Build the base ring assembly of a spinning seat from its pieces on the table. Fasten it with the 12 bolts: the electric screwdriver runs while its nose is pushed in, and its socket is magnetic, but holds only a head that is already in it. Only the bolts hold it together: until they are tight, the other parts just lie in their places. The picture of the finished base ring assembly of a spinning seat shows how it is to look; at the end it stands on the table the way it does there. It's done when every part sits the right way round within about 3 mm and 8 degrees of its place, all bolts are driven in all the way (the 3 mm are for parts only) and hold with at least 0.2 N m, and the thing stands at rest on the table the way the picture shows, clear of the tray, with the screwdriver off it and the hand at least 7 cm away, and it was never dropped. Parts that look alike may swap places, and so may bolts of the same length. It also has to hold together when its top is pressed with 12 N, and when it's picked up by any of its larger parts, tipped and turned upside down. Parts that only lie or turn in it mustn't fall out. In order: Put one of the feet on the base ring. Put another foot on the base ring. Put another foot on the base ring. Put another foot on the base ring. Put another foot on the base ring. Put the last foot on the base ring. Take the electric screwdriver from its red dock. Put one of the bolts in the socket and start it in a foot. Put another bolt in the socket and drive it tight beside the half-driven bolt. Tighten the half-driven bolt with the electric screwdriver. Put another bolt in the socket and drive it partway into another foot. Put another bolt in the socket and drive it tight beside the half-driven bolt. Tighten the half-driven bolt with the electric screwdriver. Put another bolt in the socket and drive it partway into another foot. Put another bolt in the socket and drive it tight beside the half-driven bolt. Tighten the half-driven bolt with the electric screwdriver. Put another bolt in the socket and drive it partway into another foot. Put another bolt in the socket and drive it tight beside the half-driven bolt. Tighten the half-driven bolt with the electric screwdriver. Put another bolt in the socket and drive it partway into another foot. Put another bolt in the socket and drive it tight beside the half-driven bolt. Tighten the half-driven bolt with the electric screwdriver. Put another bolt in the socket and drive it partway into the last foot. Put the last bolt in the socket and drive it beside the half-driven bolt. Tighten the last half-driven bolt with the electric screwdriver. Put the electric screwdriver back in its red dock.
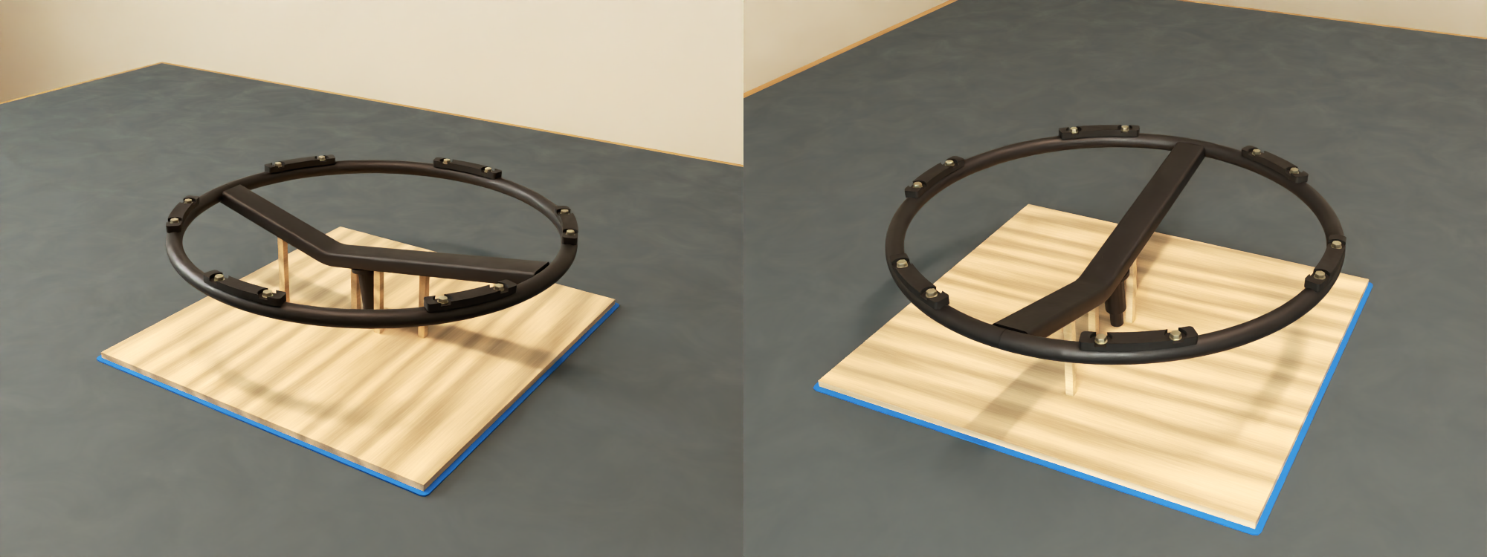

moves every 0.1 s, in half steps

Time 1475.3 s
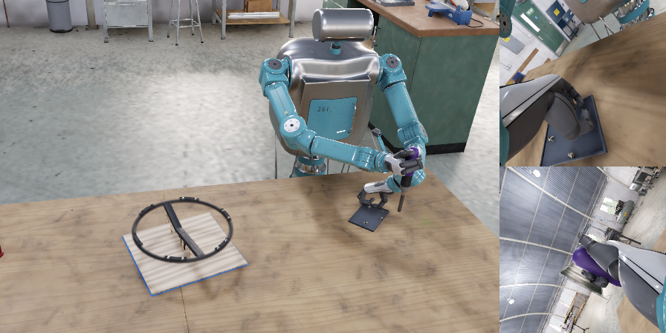C531 R637677565587458475471497404000t567595578i521530576m505528563e550704647 L623771634494600502593506464004t518467606i518440608m507457575e668723687

L500510500
hold
hold
hold
hold
hold
Lt499500501
hold
hold
hold
Lt500500501
hold
hold
hold
hold
hold
hold
Lt500501500
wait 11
Li500499500
hold
hold
Lt500501501
hold
hold
hold
hold
Li500501500
L500502500
L500504500
Lt500500501i500501500
L500506500t500499500m500500499
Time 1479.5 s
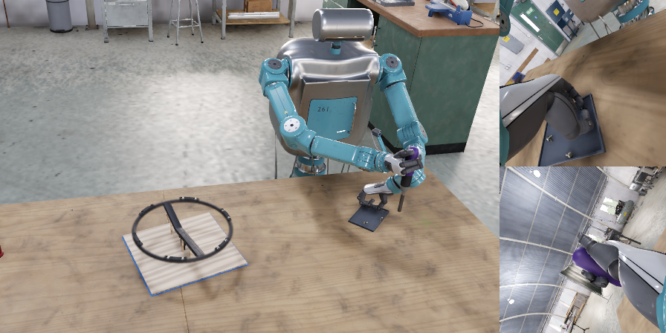C531 R637677565587458475471497404000t567595578i521530576m505528563e550703647 L623772634494600502593506464003t518466606i518440608m507457575e668723687

Lt500497499i500503499m500500497
L499506502t501496498i501504498
Lm500500497
Lt500498499m500500497
Lt500499500i500502500m500500497
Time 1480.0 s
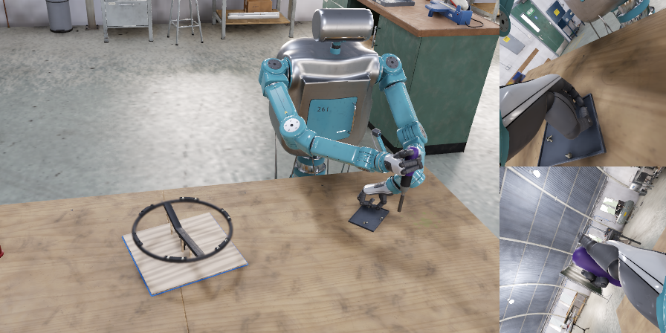C531 R637677565587458475471497404000t567595578i521530576m505528563e550704647 L623772634494600502593507464000t518462604i519443606m507457570e668723687

Lm500500497
L500500500500500500500t500499500i500502500m500500497
Li500502500m500500497
Lt500499500i500502500m500500497
Lt500498500i500502500m500500497
